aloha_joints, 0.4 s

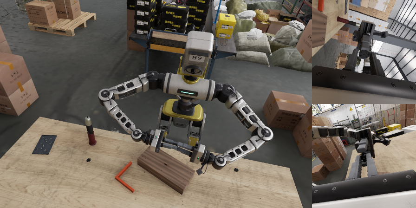R joints 76 54 -98 111 6 30 -112, 400 -13 240, 4 100 -5, 100 -4 -7, 14. L joints 67 47 -87 98 -5 48 -15, 401 7 240, -17 -99 4, 5 4 100, 31. Torso joints 384. Base. Camera 1078 -28 1077, -75 -12 -65, -21 97 7
[1.165, 0.816, -1.512, 1.718, -0.080, 0.842, -0.254, 0.28, 1.332, 0.938, -1.716, 1.935, 0.103, 0.532, -1.948, 0.13, 0.384, 0.000, 0.000, 0.000]

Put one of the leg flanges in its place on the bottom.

[1.163, 0.823, -1.511, 1.716, -0.081, 0.852, -0.255, 0.30, 1.338, 0.949, -1.721, 1.939, 0.096, 0.537, -1.944, 0.11, 0.384, 0.000, 0.000, 0.000]
